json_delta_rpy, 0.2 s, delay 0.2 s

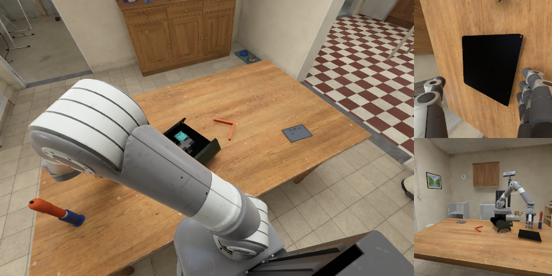R 576 350 115, 59 -16 -79, -76 20 -61, 152, tips 0 -92 176, 30 90 178, 0 90 178, -30 91 179. Base. Camera 8 125 776, 56 -26 -79, -42 -91 0

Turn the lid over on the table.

{"arm": {"position": {"x": 4.0, "y": -1.9, "z": -15.9}}}
